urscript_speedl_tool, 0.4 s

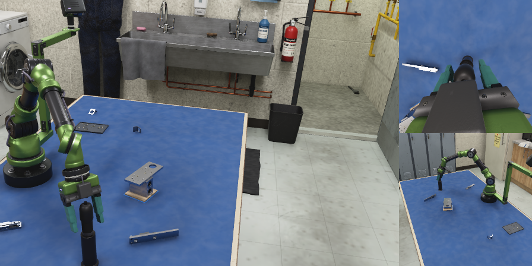R -258 686 864, 22 94 -27, -79 1 -61, 62. Camera 832, 3 42 91, 100 -6 0

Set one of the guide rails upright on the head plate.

speedl(in_tool([0.004, -0.001, -0.128, 0.00, 0.00, 0.00]), a=5)
rq_move(87)
